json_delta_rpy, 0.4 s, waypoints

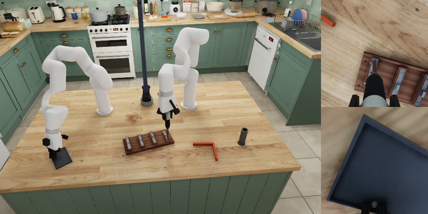R 515 -573 33, 32 -18 -93, 50 87 0, 11. L 455 126 229, 3 2 -100, 49 -87 -1, 34. Camera 1444 44 1028, -80 4 -60, 7 100 -3

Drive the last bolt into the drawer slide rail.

{"left": {"position": {"x": 0.3, "y": -0.2, "z": -4.8}, "grip": 0.00}}
